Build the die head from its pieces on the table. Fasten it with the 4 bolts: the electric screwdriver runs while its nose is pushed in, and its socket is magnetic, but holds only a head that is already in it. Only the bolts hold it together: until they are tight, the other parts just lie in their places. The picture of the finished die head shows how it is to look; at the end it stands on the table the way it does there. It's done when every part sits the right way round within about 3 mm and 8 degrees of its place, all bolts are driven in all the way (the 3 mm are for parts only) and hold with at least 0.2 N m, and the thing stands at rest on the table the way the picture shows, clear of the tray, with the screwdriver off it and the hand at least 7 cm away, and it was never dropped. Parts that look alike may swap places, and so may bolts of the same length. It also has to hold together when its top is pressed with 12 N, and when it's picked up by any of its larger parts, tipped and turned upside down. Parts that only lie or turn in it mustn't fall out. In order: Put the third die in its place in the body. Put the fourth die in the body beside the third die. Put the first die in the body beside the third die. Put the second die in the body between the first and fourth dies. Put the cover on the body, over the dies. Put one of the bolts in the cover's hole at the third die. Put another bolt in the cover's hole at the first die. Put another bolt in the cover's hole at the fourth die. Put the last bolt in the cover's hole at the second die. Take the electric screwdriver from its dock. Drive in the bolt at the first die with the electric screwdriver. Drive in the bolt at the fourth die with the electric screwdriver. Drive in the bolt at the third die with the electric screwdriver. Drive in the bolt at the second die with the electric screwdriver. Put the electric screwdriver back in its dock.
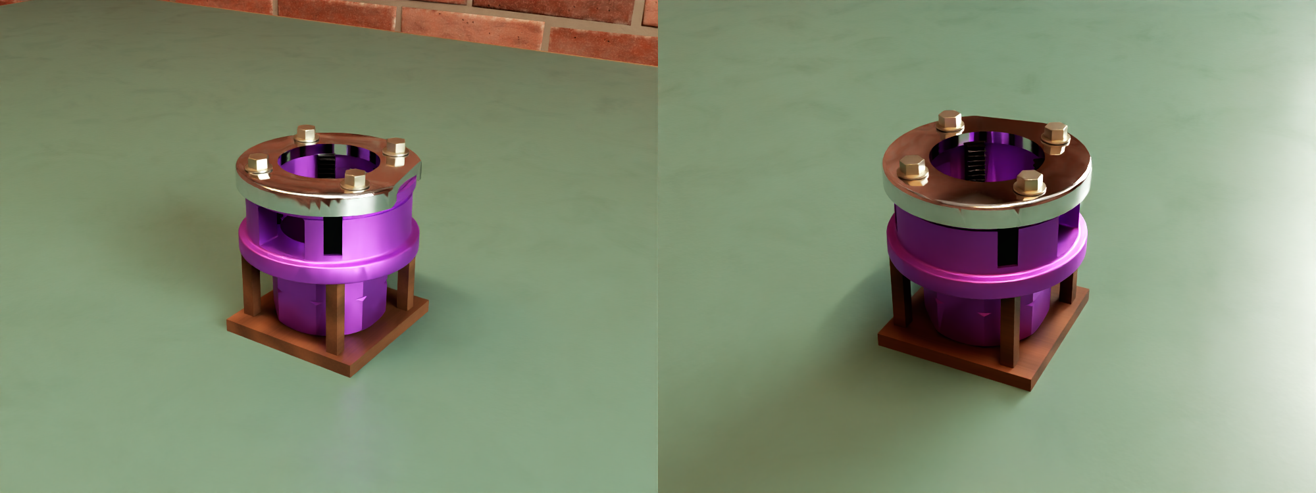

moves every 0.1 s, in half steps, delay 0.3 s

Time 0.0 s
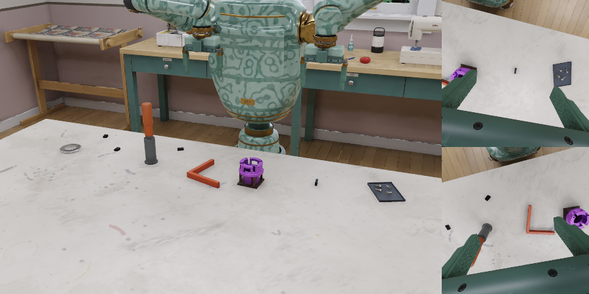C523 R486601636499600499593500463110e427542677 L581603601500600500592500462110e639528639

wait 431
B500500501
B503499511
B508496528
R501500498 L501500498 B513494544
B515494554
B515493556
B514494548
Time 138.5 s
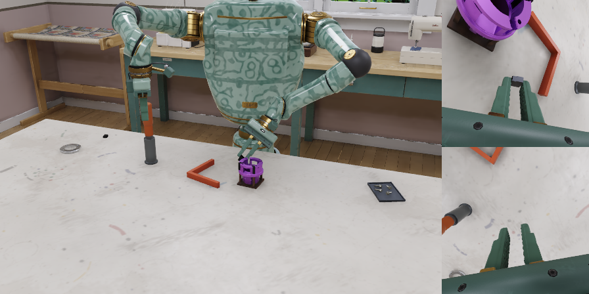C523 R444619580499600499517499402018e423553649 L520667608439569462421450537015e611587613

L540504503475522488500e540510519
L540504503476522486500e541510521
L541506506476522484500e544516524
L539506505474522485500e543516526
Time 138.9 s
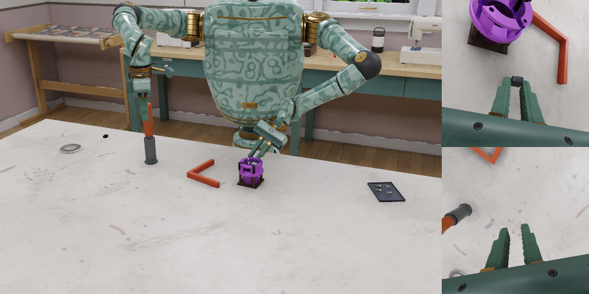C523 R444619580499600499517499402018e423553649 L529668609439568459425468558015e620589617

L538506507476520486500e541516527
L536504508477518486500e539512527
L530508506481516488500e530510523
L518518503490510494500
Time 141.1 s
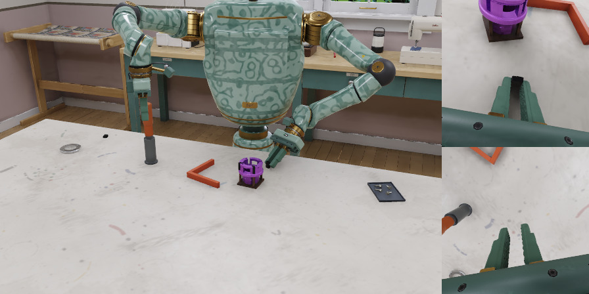C523 R444619580499600499517499402018e423553649 L542675610439563452439501579015e634599628

hold
hold
hold
hold
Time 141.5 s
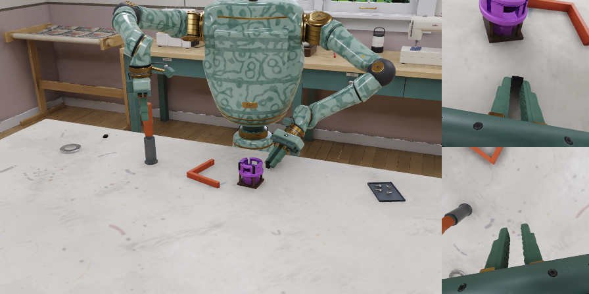C523 R444619580499600499517499402018e423553649 L542674610439563452439501579015e634598628

L499500502499500502514
L499500502499500502512
L502500501
hold
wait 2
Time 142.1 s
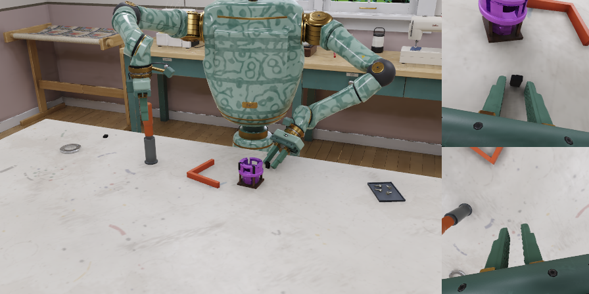C523 R444619580499600499517499402018e423553649 L541675610438562452439500579027e635599628

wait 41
R502500501500500500505
R513506505500504500500 L508490507
R530514510500510500500 L517480516
R554526520500516500500 L522470515
R576536527500522500506 L522464509
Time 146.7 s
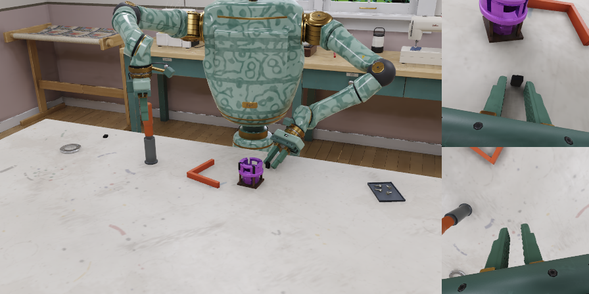C523 R444619580499600499517499402024e423553649 L542675610438562452439500579027e635599629

R585542530500526500500 L521448496501500498500
R586544533500528500504 L523426481e539448516
R588544534500530500500 L525410476
R590544535501530498505 L528406473503500499500e544432529
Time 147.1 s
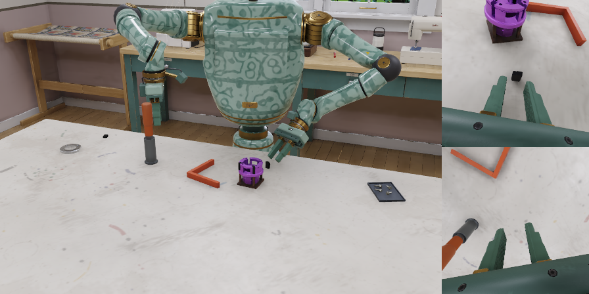C523 R456625584499600500506500400029e424554647 L546669613438562452439500579027e640595631

R590544533501530498500 L528406473503500497500e542434535
R591546531500528500500 L530406473502500496500e538440539
R591548531500528500500 L533406472502500494500e535446542
R589546530499528497500 L533406472504500495500
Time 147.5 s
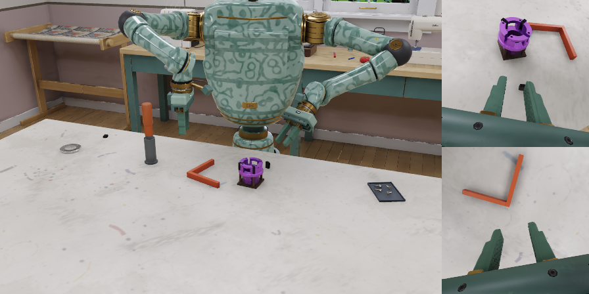C523 R477636592499600500481500402038e431560641 L553648607439564453439500579027e651578638

R587544531499530497500 L535404473505500493500e528458544
R589544532500530500505 L538404475506500490500
R589544532500528500500 L548412477510500487500
R589544530498528499497 L558418479513500484500
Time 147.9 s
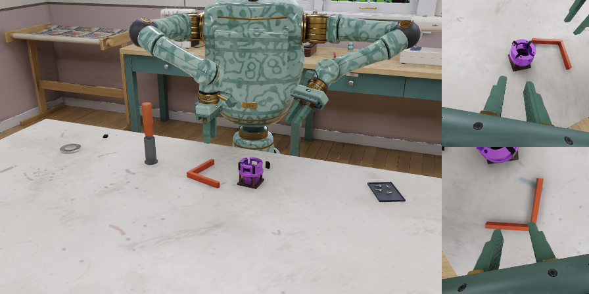C523 R497647598499600501460500408038e442568635 L560628601442567454439500579027e659567648

R589544532498530499500 L567436491517500479500
R590544533500530500500 L573460502519500475500
R585544530501528498500 L575492513522500472500
R579540528499524497500 L573522523523500470500
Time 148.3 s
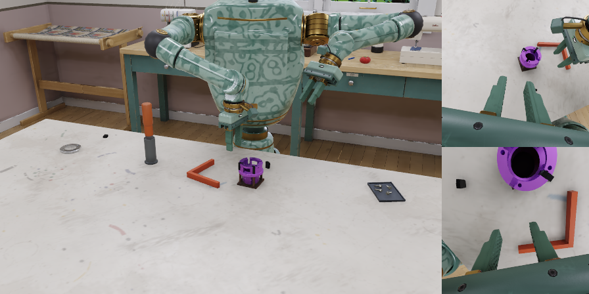C523 R517657605499600501441500419041e457577630 L571609597449576460439500579027e662562656

R564530522498520499500 L568546530524500469500
R543520516500514500500 L565562535524500469500
R521510506 L562574538524498469500
R506504502 L557578541522498468500
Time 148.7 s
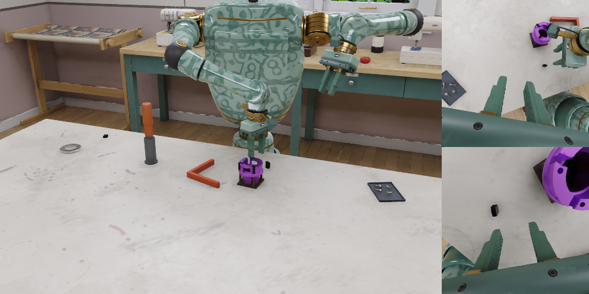C523 R535666611499600501426501433041e471585629 L587610601465590473439500579027e664563659

R499500502498500499500 L551576538521500470500
L547570534520500473500
R500498500 L536554528515500478500e496514488
Re503498503 L525536519511500485500
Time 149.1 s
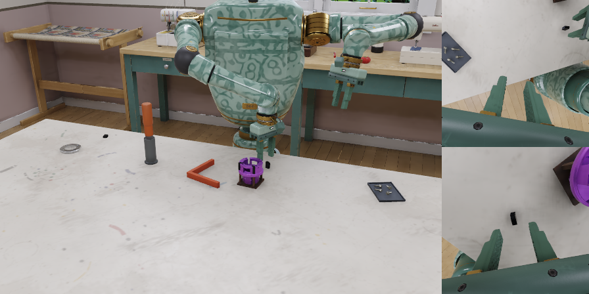C523 R540668613499600502423501436041e474587630 L599626609486598489439500579027e664566659

L513520510506500492500e498506495
Re505496504
Le502510501
Re503494503
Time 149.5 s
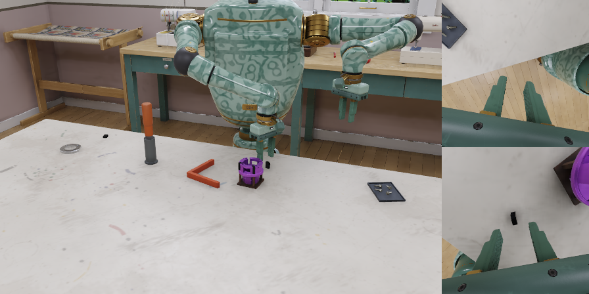C523 R540668612499600501423500436041e474586630 L606636613500600499439501579027e663567657

Le502510501
Re503496503
Le501508503
hold
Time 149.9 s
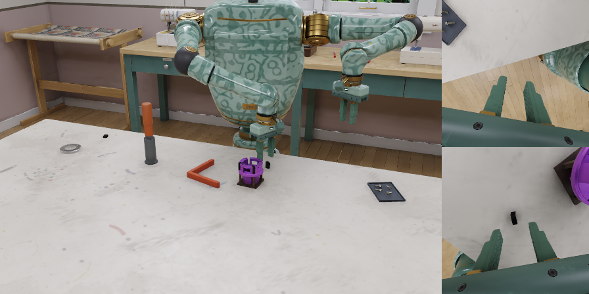C523 R540669613499600501423500436041e474587630 L607637614501600500439500579027e663567657

hold
hold
hold
hold
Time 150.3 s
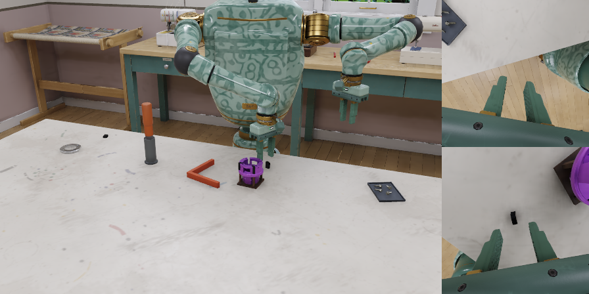C523 R540668613500600501423500436041e474587630 L607637614501600500439501579027e663568657

hold
hold
hold
hold
hold
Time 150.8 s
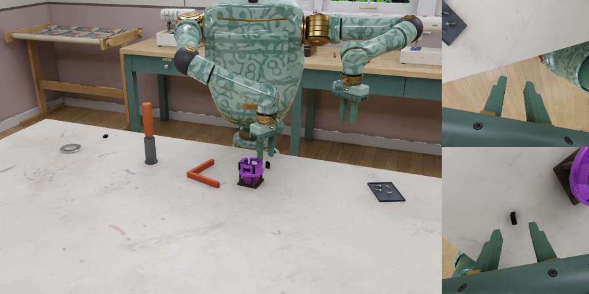C523 R540668613499600501423500436041e474587630 L607637614501600500439501579027e663568657

hold
R500506500500500500487
R499520502
R497532501500500500491
R497532501
R499528502
R499520502
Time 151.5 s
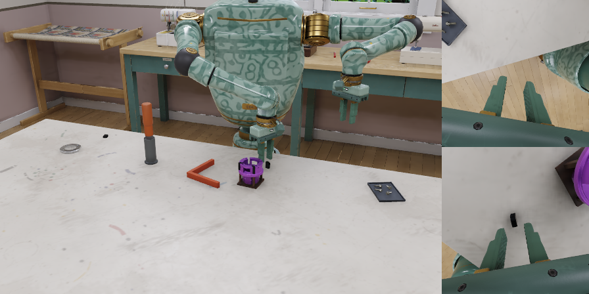C523 R540671613499600501423500436018e474588630 L607637614501600500439501579027e663568657

R499512502
hold
hold
R498502499500500500482
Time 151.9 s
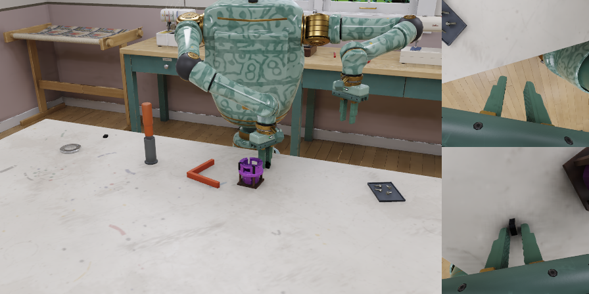C523 R539677613499600501423500436018e475592631 L607637614501600500439501579027e663568657

hold
hold
hold
hold
hold
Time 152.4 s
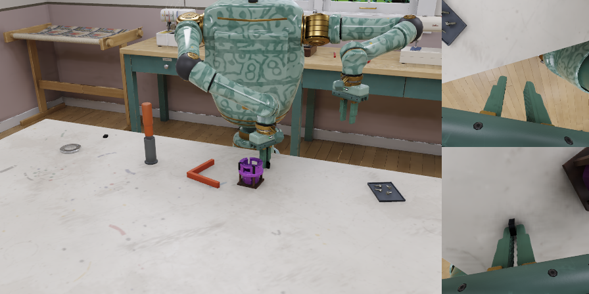C523 R539677613500600501423500436007e475592631 L607637614501600500439501579027e663568657

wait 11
R498494499
R496478498501502498500
R492458493502508494500
R483446484503516486500
R476442475506522481500
R471440471507524477500
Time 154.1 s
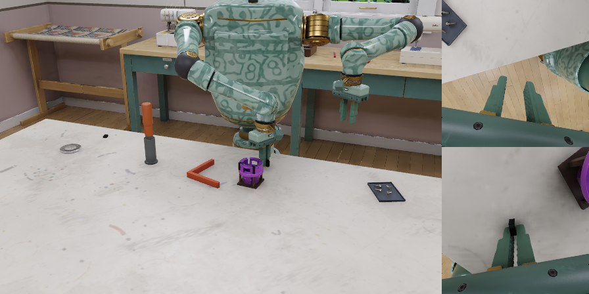C523 R539674612501600502422502437007e474591631 L607637614501600500439501579027e663568657

R471440471509526478500
R473440470511526479500
R473452470511526479500
R472474469511524479500
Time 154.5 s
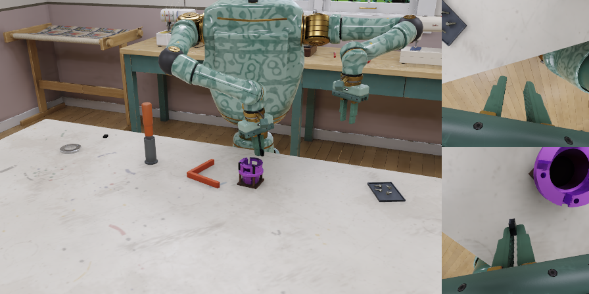C523 R533659606518598505413518454007e458586631 L607637614501600500439501579027e663568657

R472490469511524479500
R475496472512522481500
R480502479510516487500
R489514489506510492500
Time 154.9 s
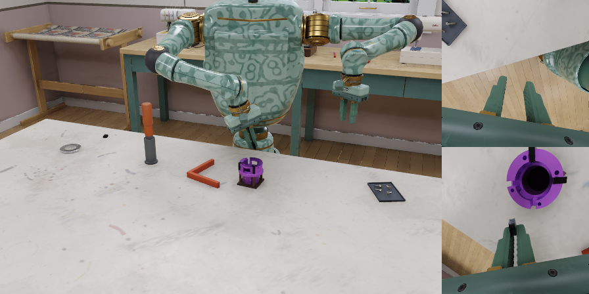C523 R528652600533594508411534471007e449587633 L607637614501600500439501579027e663568657

R497518497
R498510499
hold
hold
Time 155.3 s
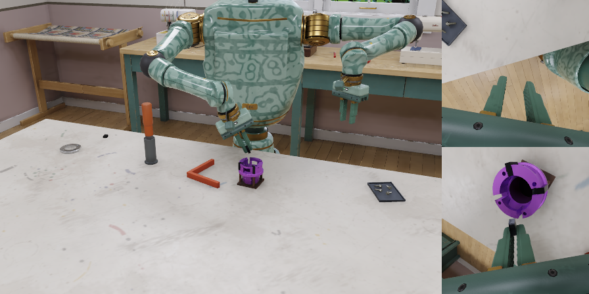C523 R524654595542590510411543483007e445592636 L607637614501600500439501579027e663568657

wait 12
R502504501499500497500
R501508503
R499510502
R499508502
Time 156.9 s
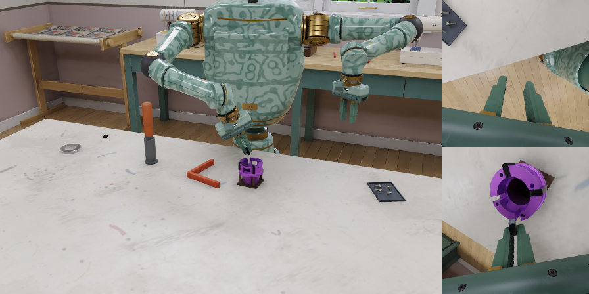C523 R524655595542590509411543482007e445592636 L607637614501600500439501579027e663568657

R502508501
R500506500
R499506502
R497504501
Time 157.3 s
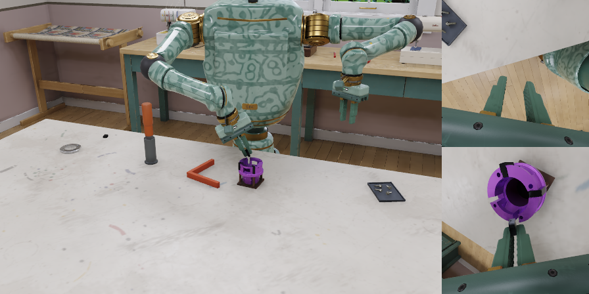C523 R524657596543590509412544482007e445594636 L607637614501600500439501579027e663568657

R496502500499500502500
R496500500498500506500
R498500499496500516500
R498500499496500524500
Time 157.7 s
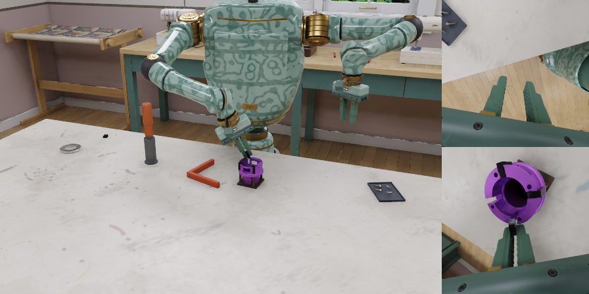C523 R524658596543590509412544482007e445594636 L607637614501600500439501579027e663568657

R498500499496500531500
R497502501495500533500
R499502502493500532500
R500502500493500532500
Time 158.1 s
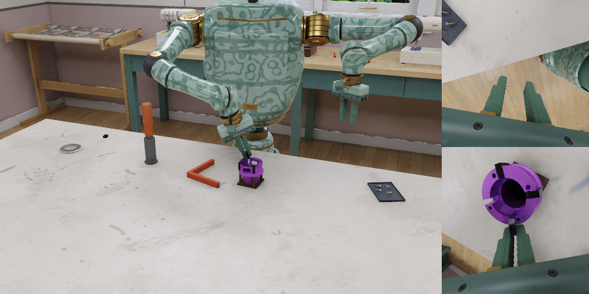C523 R524658596530595507407531481007e450589633 L607637614501600500439501579027e663568657

R500502500496500526500
R500502500497500518500
R499500502498500510500
hold
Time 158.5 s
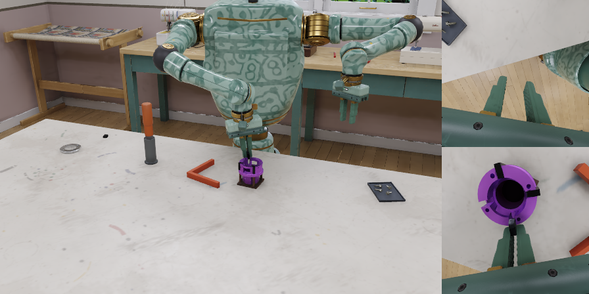C523 R523659595506600502402506480007e461583630 L607637614501600500439501579027e663568657

hold
hold
hold
hold
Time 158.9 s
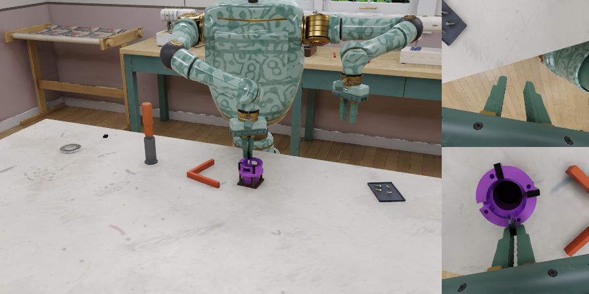C523 R523660595500600501402500480007e463582629 L607637614501600500439501579027e663568657

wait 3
R502500501501500498500
R502500501500500494500
R500502500500500494500
R500506500
R502510501
R500510500499498502500
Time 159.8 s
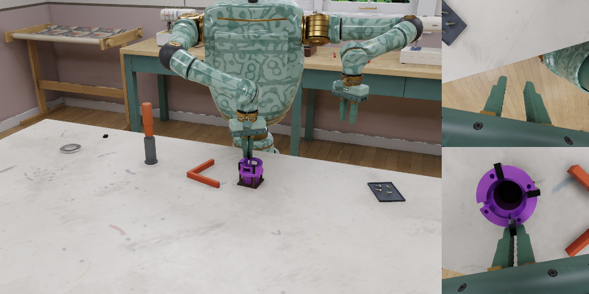C523 R523660595503600502402503480007e461583630 L607637614501600500439501579027e663568657

R500510500498498504500
R502512501
R501510503499502502500
R501506503499500502500
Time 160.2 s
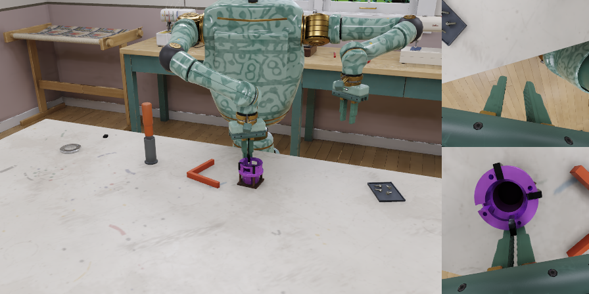C523 R524662595502600501402502479007e463584630 L607637614501600500439501579027e663568657

R500504500499500502514
R500502500500500500511
R500500500
hold
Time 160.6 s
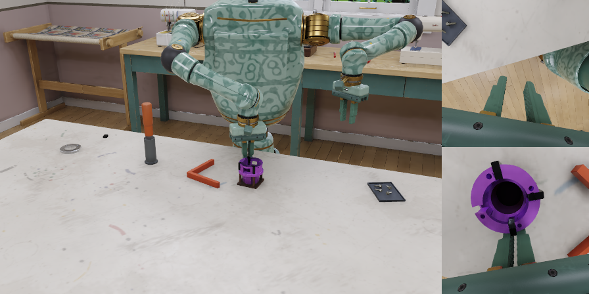C523 R523664595500600501402500480007e463585630 L607637614501600500439501579027e663568657

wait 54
R500498504
R499494508
R497488507
R498482504
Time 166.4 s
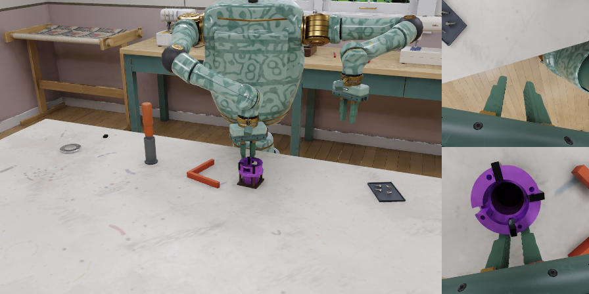C523 R524664595500600501402501480018e464585630 L607637614501600500439501579027e663568657

R500474504
R498466504500500500504
R493466501500504500500
R483472499498510499500
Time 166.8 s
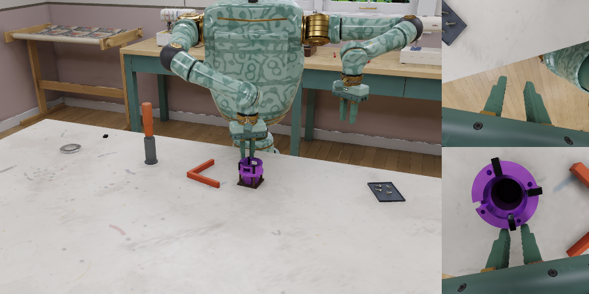C523 R523662596500600501402501480018e462584630 L607637614501600500439501579027e663568657

R466474495496522500500
R451474493494530500500
R445474493494534500500
R441474491494536500500
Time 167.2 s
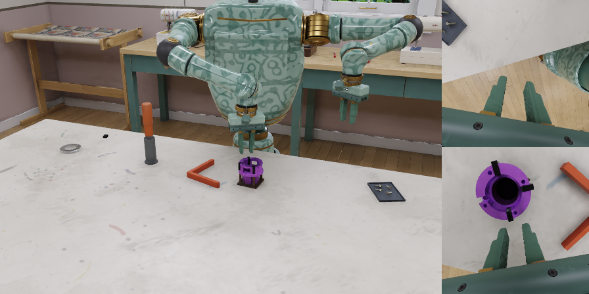C523 R522655596501600500401501483022e459579630 L607637614501600500439501579027e663568657

R440472493492536499505
R440472495493536497504
R440472495493538497500
R441474495493536497500
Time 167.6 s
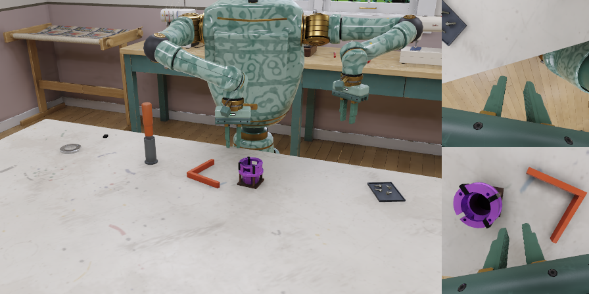C523 R508649594500600494401501512022e445575633 L607637614501600500439501579027e663568657

R443474496493536497500
R442474498493536497504
R442472500493536495500
R443472503492536494500
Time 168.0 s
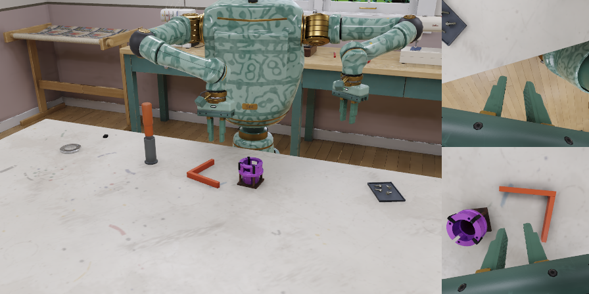C523 R497644593501599488407505536026e436573637 L607637614501600500439501579027e663568657

R444472505492536494500
R444472505493536495503
R444472510494536493500
R445472512492534493500
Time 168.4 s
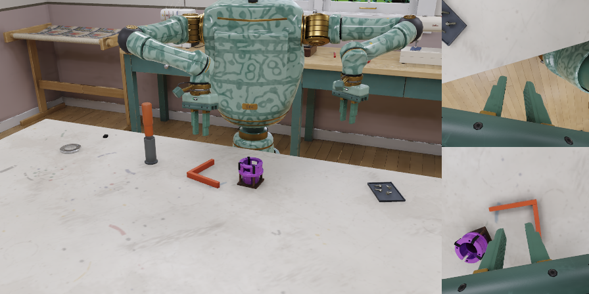C523 R482637593500598481423512562030e422571646 L607637614501600500439501579027e663568657

R443474513490534492500
R445474514492536493504
R446474517492536493500
R447474519491534490500
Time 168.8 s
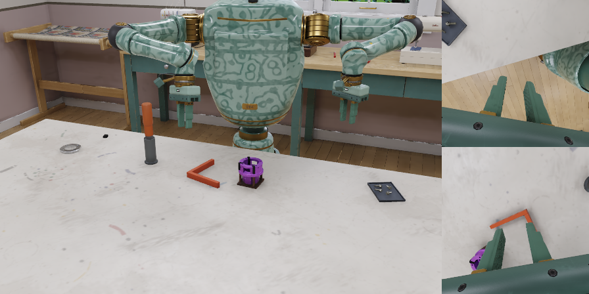C523 R471632594500597476440519578033e415570653 L607637614501600500439500579027e663568657

R445474523491534490500
R446474526493534491503
R447474528494534489500
R449474531492534488500
